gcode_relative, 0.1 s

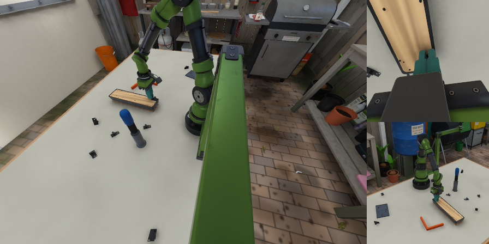R 319 -89 64, 0 0 -100, -10 -99 0, 5. Camera -3 427 540, 14 -60 -78, -97 -23 0

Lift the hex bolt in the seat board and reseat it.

G91 G1 X0.0 Y0.0 Z-1.0 A0.0 B0.0 C0.0 S0.0
